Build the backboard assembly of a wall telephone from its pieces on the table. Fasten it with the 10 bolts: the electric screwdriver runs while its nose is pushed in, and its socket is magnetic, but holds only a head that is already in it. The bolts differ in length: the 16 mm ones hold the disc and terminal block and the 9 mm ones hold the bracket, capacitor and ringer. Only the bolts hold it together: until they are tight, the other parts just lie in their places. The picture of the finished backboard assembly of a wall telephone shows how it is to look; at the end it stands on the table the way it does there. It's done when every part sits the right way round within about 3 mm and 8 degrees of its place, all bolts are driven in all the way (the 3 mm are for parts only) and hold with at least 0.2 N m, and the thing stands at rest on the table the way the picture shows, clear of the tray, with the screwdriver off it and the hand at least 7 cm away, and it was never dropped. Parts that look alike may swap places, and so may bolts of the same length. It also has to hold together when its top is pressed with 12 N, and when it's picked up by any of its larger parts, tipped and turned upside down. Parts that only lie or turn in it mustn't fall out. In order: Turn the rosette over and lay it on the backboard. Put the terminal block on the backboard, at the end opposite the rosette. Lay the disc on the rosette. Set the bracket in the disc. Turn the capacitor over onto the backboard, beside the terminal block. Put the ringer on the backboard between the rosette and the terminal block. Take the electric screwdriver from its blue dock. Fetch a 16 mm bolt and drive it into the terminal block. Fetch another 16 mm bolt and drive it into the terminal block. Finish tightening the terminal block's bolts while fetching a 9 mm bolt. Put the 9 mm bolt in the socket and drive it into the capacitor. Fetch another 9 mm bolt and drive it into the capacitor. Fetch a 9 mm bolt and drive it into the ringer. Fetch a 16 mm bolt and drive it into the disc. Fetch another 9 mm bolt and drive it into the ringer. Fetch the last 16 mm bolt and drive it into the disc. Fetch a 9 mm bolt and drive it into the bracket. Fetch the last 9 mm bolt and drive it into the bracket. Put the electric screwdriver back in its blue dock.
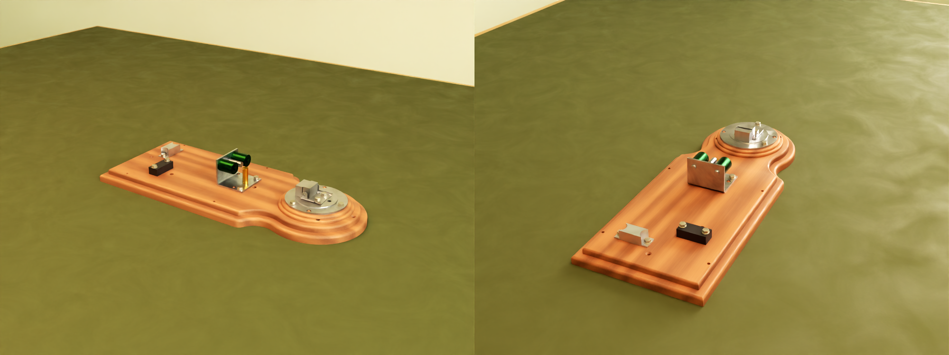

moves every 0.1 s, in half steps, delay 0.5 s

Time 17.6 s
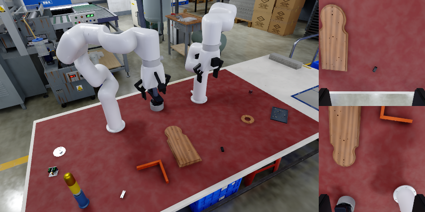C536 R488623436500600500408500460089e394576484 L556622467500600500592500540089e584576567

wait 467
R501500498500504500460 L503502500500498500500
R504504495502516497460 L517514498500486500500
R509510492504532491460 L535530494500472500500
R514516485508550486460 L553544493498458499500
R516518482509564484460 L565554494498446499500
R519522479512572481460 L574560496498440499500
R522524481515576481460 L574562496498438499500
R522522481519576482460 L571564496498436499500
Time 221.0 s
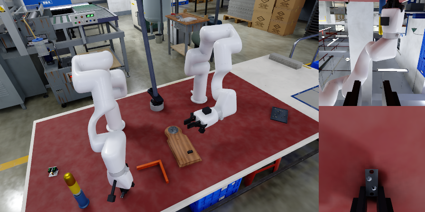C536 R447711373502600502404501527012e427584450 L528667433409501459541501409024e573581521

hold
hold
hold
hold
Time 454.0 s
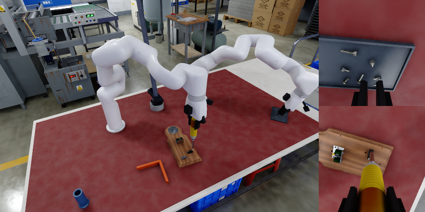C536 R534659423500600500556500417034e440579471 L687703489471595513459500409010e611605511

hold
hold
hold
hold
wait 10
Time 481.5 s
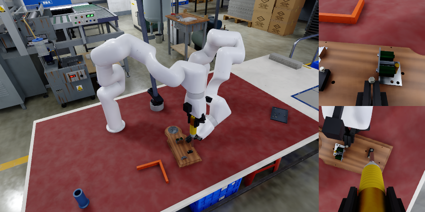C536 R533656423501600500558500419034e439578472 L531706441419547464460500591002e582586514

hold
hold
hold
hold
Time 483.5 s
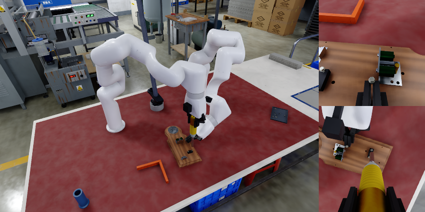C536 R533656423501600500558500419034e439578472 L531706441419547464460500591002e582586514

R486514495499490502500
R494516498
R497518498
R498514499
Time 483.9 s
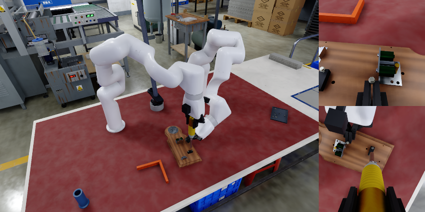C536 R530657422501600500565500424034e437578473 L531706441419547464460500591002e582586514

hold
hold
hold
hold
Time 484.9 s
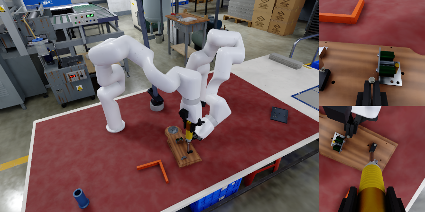C536 R528662421500600499568500427034e437577472 L531706441419547464460500591002e582586514

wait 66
R502498501
R500498503
hold
hold
R500500500
R500502500
R500504500
R500504500
R500504500
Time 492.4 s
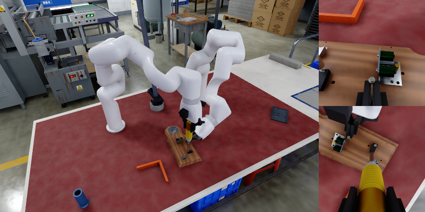C536 R528662421500600499568500427034e437577473 L531706441419547464460500591002e582586514

R500504500
R500504500
R501504498
R500510500
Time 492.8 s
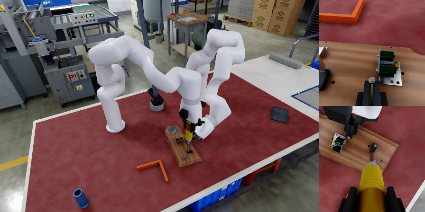C536 R528663421500600499568500427034e437577472 L531706441419547464460500591002e582586514

R500512500
hold
R500510500
hold
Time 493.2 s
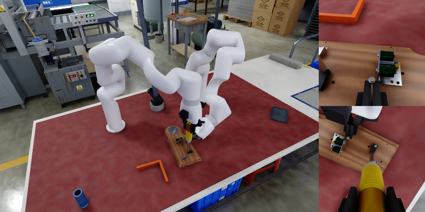C536 R528664421500600499568500427034e438578472 L531706441419547464460500591002e582586514

hold
hold
hold
R499510502
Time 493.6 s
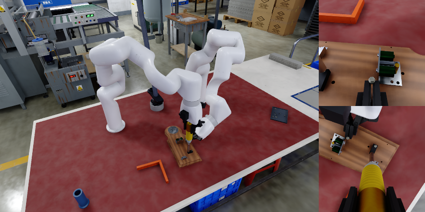C536 R529664421499600500568500427034e438578472 L531706441419547464460500591002e582586514

hold
hold
R498510499
hold
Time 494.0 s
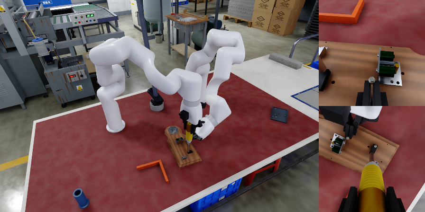C536 R529664421499600500568500427034e438578472 L531706441419547464460500591002e582586514

hold
R499510502
hold
hold
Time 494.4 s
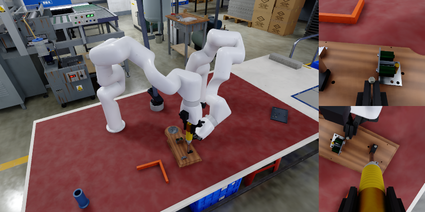C536 R529664421499600499568500427034e438578472 L531706441419547464460500591002e582586514

hold
R500510500
hold
hold
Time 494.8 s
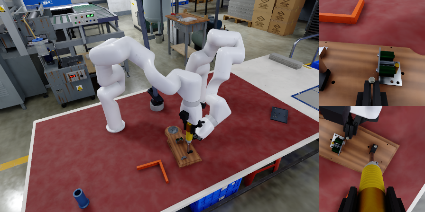C536 R529665421499600500568500427034e438578472 L531706441419547464460500591002e582586514

R497510500
hold
hold
R500510500
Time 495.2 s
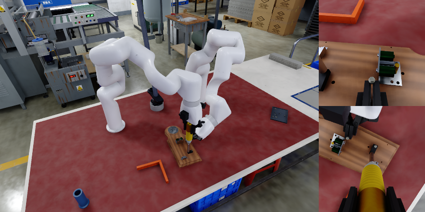C536 R529665421499600500568500427034e438578472 L531706441419547464460500591002e582586514

hold
hold
hold
R499510502
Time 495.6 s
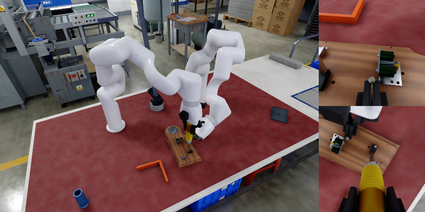C536 R529665421499600500568500427034e438578472 L531706441419547464460500591002e582586514

hold
hold
hold
hold
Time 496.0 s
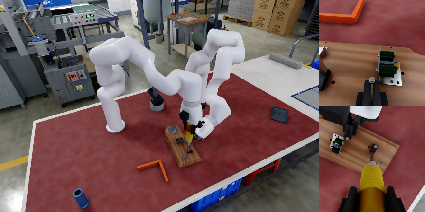C536 R529665421499600500568500427034e438578472 L531706441419547464460500591002e582586514

hold
hold
hold
R498502499500496500500
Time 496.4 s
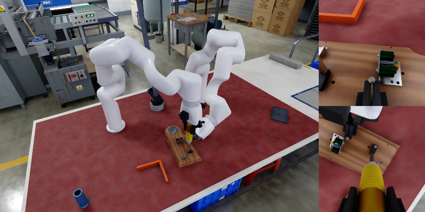C536 R529665421499600500569500427034e438578472 L531706441419547464460500591002e582586514

R498496499500494500500
R497492500498496499500
R499484502500498500500
R500470500
R501460498
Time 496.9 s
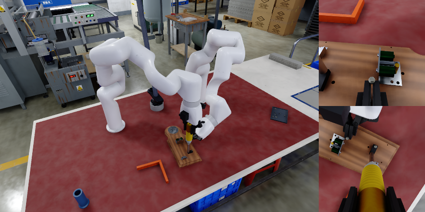C536 R529665421499600500568500427034e438578472 L531706441419547464460500591002e582586514

R501462498
R502470501
R502482501
hold
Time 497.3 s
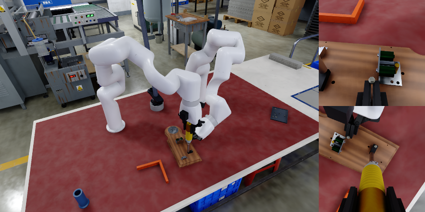C536 R528663421500600500571500429034e437577472 L531706441419547464460500591002e582586514

R500498500
hold
hold
hold
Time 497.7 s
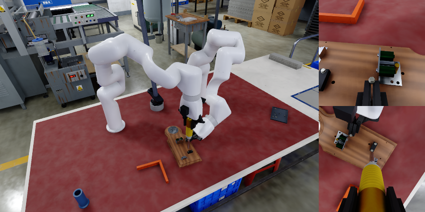C536 R528656421500600500571500429034e436577473 L531706441419547464460500591002e582586514

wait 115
L504494498
L509478494
R505486506 L525460477500500497500
R511472516 L543452457
R519452532498502499500 L561452466504500495500
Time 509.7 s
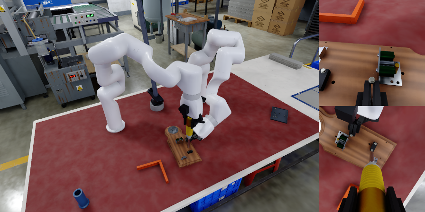C536 R528656421500600500571500429034e436577473 L531706441419547464460500591002e582586514

R523442545 L569454495505500494500
R532434557500504500500 L555468530502500494500
R538442562 L525484559502502494500
R540454563500504500500 L506496562
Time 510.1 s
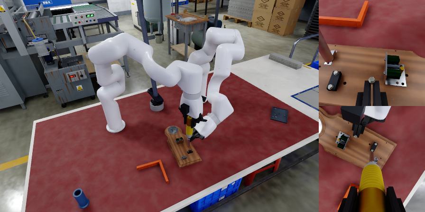C536 R530653423500600500571500429034e436577473 L536699436420548464459501591002e580583518

R539466565500504500500 L503500545501500498500
R531480551500504500500 L499502527
R521492536 L498500509
R511496518501502498500
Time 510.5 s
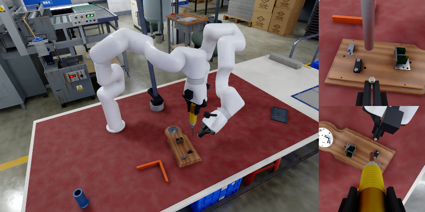C536 R536641434500600500569500427034e437577475 L547691441422553465459500591002e578578528

R504498508
hold
hold
hold
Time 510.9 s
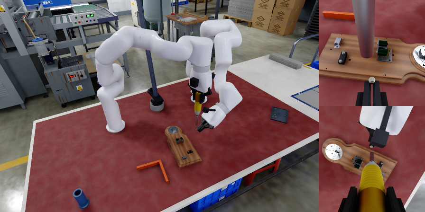C536 R543636445500600499567500426034e441578476 L547691448423554465459500591002e575576532

hold
hold
hold
hold
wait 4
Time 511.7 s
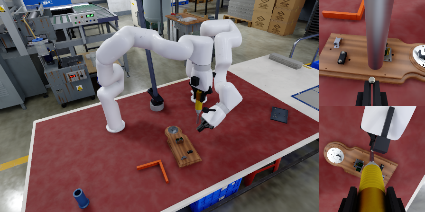C536 R543636447500600500566500425034e441578476 L547691448423553466459500591002e575577532

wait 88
R500500500
R500512497500502500500
R500526497500504500500
R498528496500504500500
R500522497
R500514497500502500500
R500512500
R500506500 L500498500
hold
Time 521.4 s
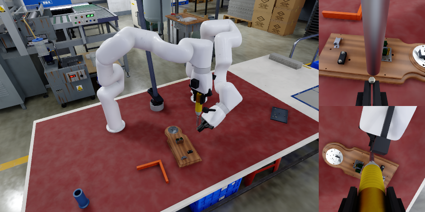C536 R543641446500600500565500424034e441578476 L547691448423553466459500591002e575577532

R500498500
hold
hold
hold
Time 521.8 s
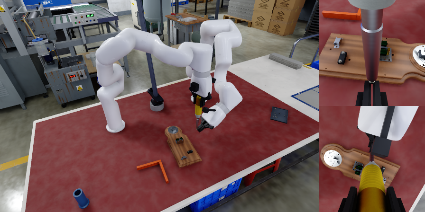C536 R543644446500600500564500423034e441578476 L547691448423553466459500591002e575577532

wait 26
R500498497503500500500
R501498496
hold
R502502501
R502506501
hold
hold
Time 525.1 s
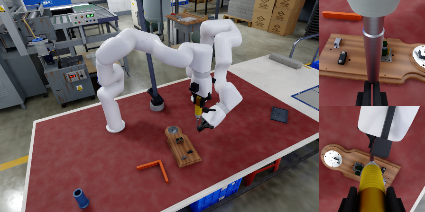C536 R543644445500600501564501423034e441578476 L547691448423553466459500591002e575576532

R498500499500506500500
R498500499500514500500
R500500500500518500500
R502498501500518500500
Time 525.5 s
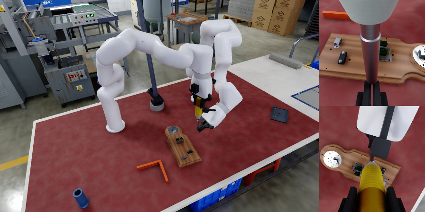C536 R543645445500600501564501423034e441578475 L547691448423554466459500591002e575576532

R502498501500516500500
R500498500500514500500
R500498500500508500500
hold
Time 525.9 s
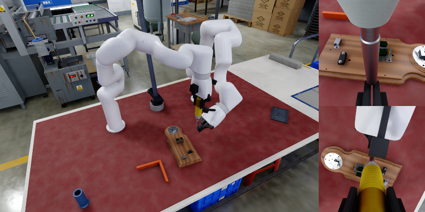C536 R543645445500600501557501418034e441578476 L547691448423554466459500591002e575576532

hold
hold
hold
hold
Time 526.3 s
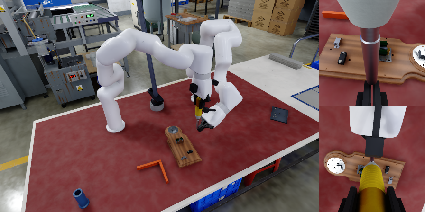C536 R543645445500600501549501413034e441578476 L547691448423554466459500591002e575576532

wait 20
L499502502500500500514
L499502502500500500504
L502502501
R500496500 L515500507
L533500513
L550500520
L558500526
L551498522
L538500516
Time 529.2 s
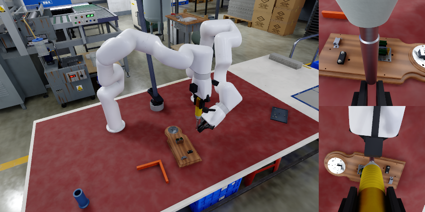C536 R543645445500600501549501413034e441578476 L547692448423553466460500591010e576576532

L521500509
hold
hold
hold
